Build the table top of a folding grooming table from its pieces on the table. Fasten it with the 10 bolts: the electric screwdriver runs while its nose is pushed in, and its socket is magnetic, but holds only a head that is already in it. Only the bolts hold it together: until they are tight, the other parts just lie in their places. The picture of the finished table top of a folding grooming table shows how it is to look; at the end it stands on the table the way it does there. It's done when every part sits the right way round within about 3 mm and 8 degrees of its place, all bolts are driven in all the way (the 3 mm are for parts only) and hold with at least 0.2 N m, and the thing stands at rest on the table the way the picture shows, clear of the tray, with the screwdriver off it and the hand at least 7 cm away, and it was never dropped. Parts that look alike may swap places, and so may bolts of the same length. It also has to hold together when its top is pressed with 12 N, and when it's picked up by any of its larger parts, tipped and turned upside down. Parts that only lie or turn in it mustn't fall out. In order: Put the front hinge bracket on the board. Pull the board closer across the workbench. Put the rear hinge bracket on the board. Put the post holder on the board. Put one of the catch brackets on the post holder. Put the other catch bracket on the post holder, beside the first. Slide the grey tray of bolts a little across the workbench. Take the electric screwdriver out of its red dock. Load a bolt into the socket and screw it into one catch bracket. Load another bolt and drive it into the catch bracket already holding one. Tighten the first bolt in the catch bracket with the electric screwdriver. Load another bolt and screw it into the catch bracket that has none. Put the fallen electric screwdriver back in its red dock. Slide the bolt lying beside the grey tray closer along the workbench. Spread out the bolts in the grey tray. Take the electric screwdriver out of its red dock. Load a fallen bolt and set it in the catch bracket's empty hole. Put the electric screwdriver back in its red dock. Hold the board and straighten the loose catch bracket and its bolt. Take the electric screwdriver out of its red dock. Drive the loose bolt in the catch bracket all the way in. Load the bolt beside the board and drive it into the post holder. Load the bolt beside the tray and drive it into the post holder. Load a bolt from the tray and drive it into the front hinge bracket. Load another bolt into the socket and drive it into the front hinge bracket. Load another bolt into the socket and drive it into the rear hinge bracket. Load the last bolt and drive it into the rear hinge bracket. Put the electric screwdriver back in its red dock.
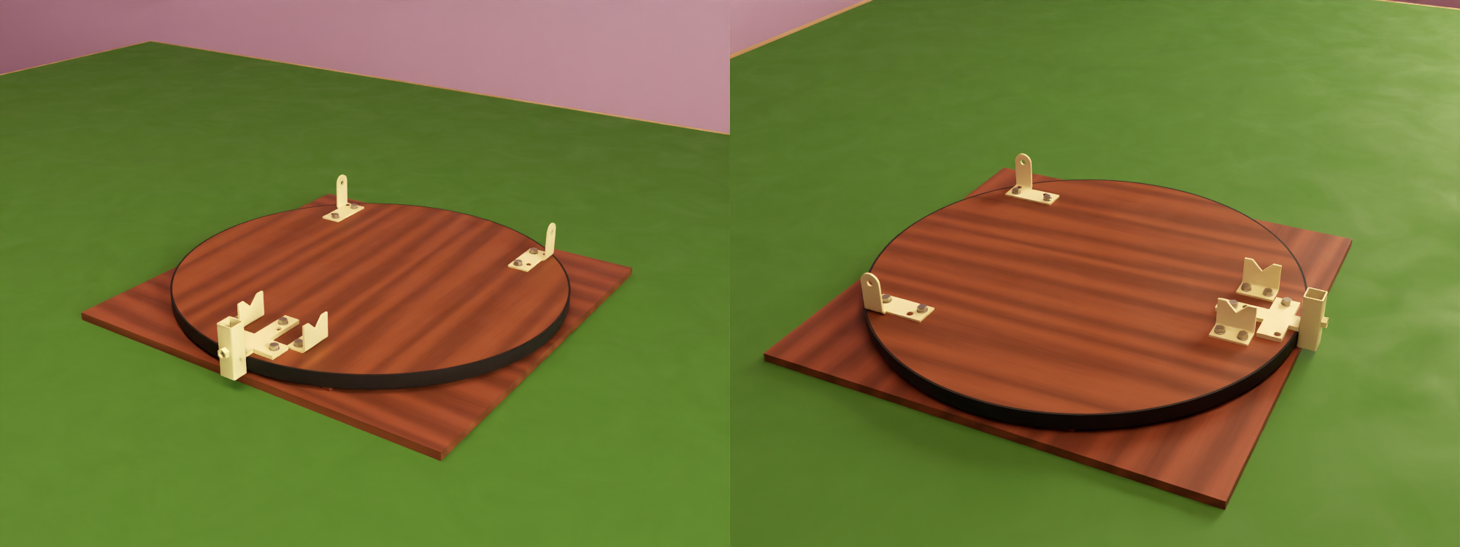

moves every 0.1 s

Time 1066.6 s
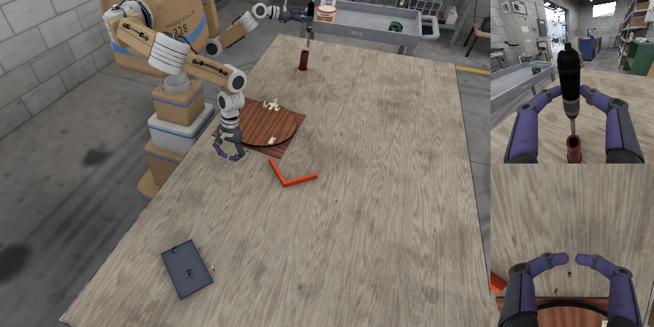C545 R483697457493599487411499546008t500487630i500512630e446595451 L571637631599510506506500400023t500518645i500478646e459670622

L499503502499500505500
L499502502500500504500
L499500501500500503500
L499500501
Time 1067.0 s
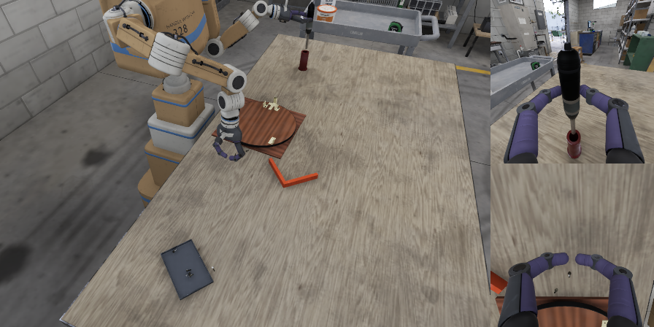C545 R483697457493599487411499546008t500487630i500512630e446595451 L571639631598517506506500400023t500518645i500478646e461670620

L499499501
hold
hold
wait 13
L499499501
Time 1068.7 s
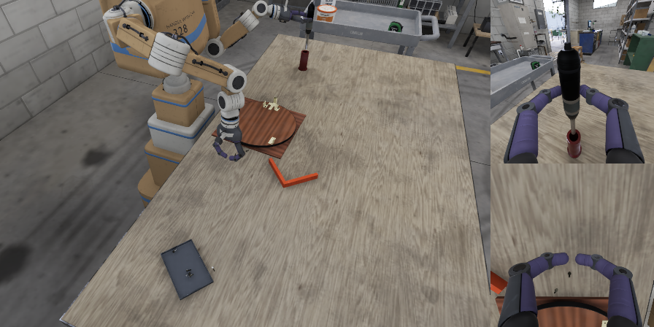C545 R483697457493599487411499546008t500487630i500512630e446595451 L571639631598517506506500400023t500518645i500478646e461669620

L499501501
L499504501500500501500
L499509501
L499513501500500501500
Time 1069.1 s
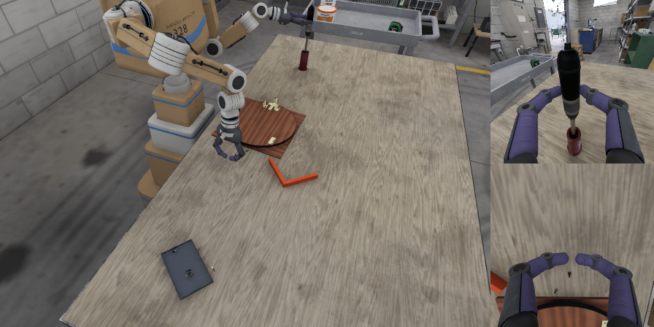C545 R483697457493599487411499546008t500487630i500512630e446595451 L571642631598518506506500400023t500518645i500478646e460670621

L498516501
L498518501
L499519501
L499520501
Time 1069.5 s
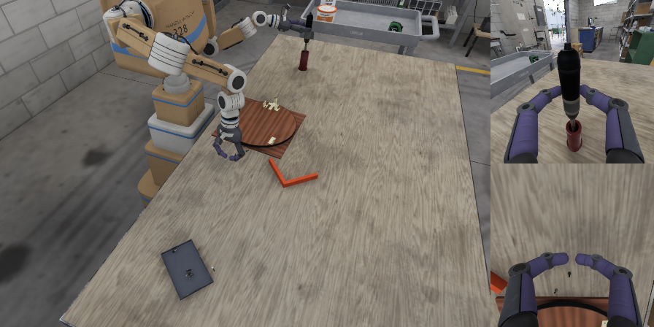C545 R483697457493599487411499546008t500487630i500512630e446595451 L571650632598518506506500400023t500518645i500478646e455671625

L499521500
L500519499
L499515499
L498511500
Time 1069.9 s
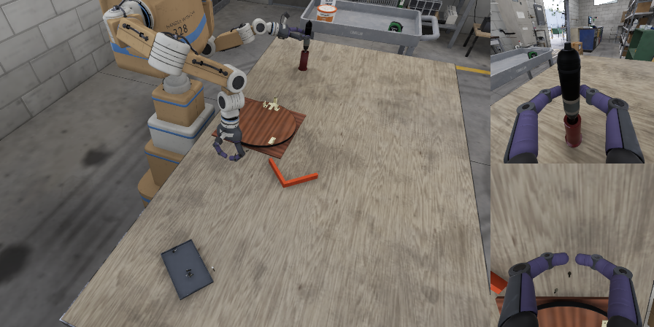C545 R483697457493599487411499546008t500487630i500512630e446595451 L571660631598518506506500400023t500518645i500478646e450672627

L498506500
hold
hold
hold
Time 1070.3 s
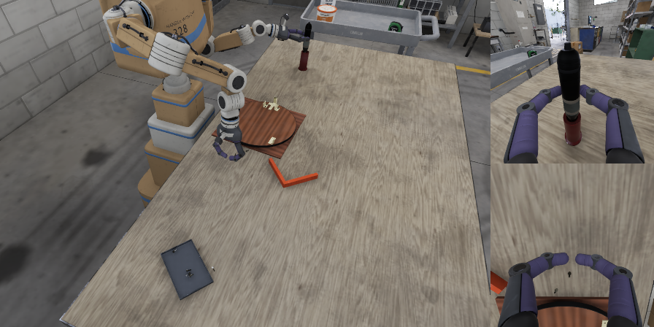C545 R483697457493599487411499546008t500487630i500512630e446595451 L571661631598518506506500400023t500518645i500478646e450672628

hold
L499498501
L499500501
L500502502
L500503502
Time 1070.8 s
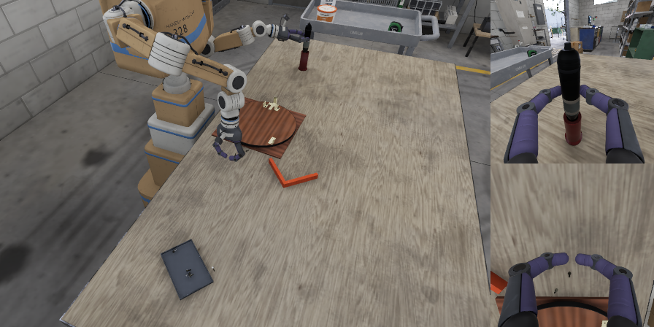C545 R483697457493599487411499546008t500487630i500512630e446595451 L571662631598518506506500400023t500518645i500478646e449672628

L499503501
L498503501
L498503501
L499503501
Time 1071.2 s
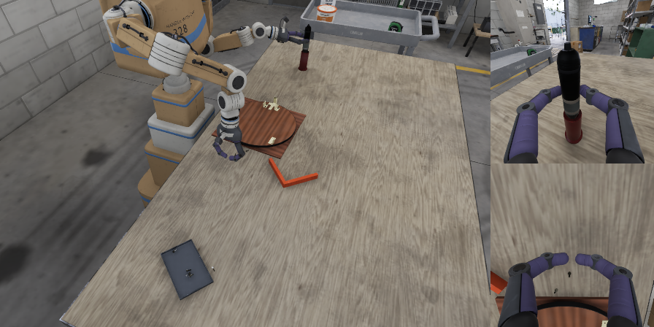C545 R483697457493599487411499546008t500487630i500512630e446595451 L571664631598519506506500400023t500518645i500478646e449672629

L500502500
hold
hold
L499499501t500478490
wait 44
Lt500483493i500526489
Lt500494498i500510497
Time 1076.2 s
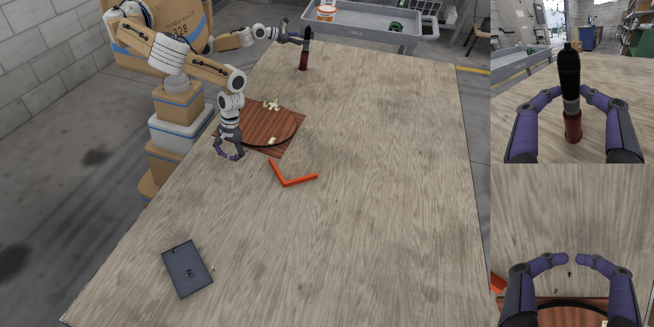C545 R483697457493599487411499546008t500487630i500512630e446595451 L571665631598518506506500400023t500518645i500478646e449672629

Lt500501500i500499500
Lt500503500i500497500
Lt500505500i500495500
Lt500520500i500483500
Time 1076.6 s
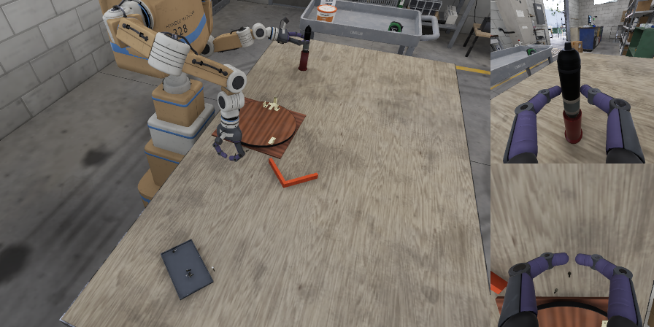C545 R483697457493599487411499546008t500487630i500512630e446595451 L571665631598518506506500400030t500522645i500475646e449672629

Lt500520500i500483500
Lt500514500i500489500
Li500496500
hold
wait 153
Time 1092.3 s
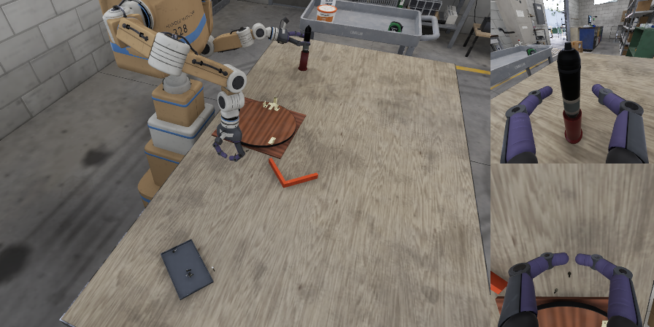C545 R483697457493599487411499546008t500487630i500512630e446595451 L571665631598518506506500400063t500540646i500460646e449672629

R499498501500501500500t500496500i500505500
R501498500500506499500t500495500 L495499500
R503499499501513498500i500505500 L490497500
R505499498501522496500 L483495500
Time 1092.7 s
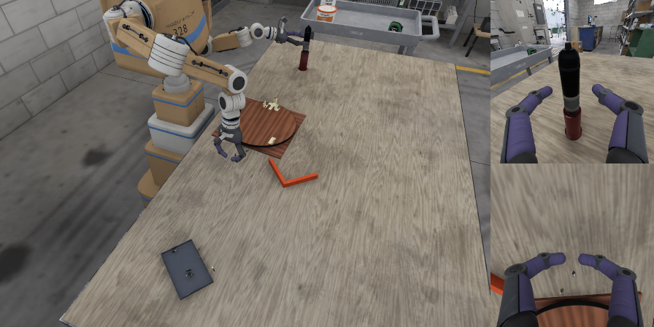C545 R484697456493599489419500558018t500482630i500517630e446596451 L568664631598518506506500400063t500540646i500460646e447672628

R507498497501530495500 L477495500500501499500e480498504
R509498496503537494500 L471494499502503497500
R510499496503540494500 L470494499504507495500
R511499495503542494500 L476496499508512491500
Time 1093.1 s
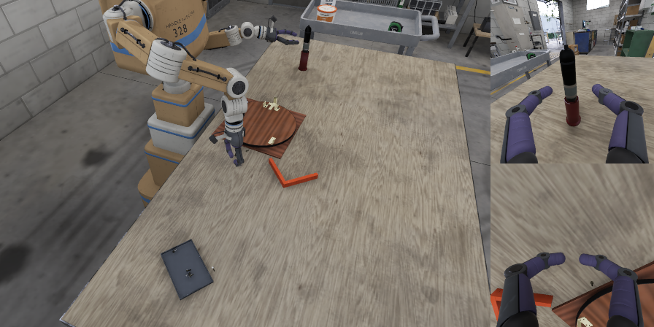C545 R489697454497600496463502593019t500482630i500518630e444599449 L556662630599513499499505400063t500540646i500460646e434671633

R511498496504543495500 L484498499512517486500
R511498497505543496500 L490500498514522482500
R511498496505542496500 L493501497516524479500
R511499496505542496500 L495501497517524477500
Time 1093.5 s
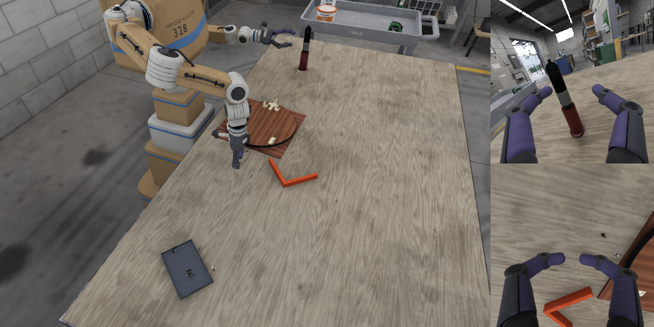C545 R494697452503600504528495596019t500482630i500518630e443603448 L552662627594490468473531409063t500540646i500460646e430667658

R510500496505542497500 L496500498517522476500
R510500495506542498500e500506501 L497500498517521475500
R510499495507542498500 L497500498518521474500
R511498496508543498500 L497499497519521472500
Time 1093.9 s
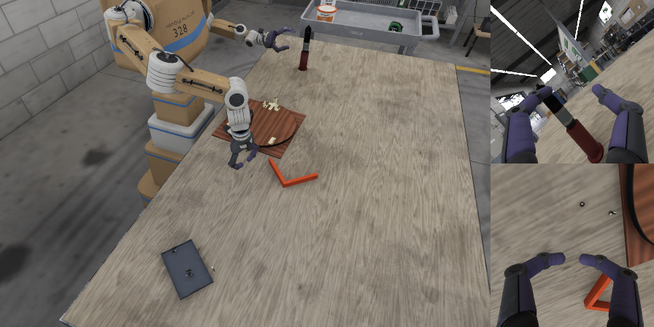C545 R499697450510599510580486558019t500482630i500518630e442607448 L550662625571471435465566433063t500540646i500460646e442661676

R510499496509543499500 L498498496519520471500
R510499495509542500500 L498498496518518470500
R509499496509542500500 L499498496518518470500
R509499496510542500500 L499498496519517470500
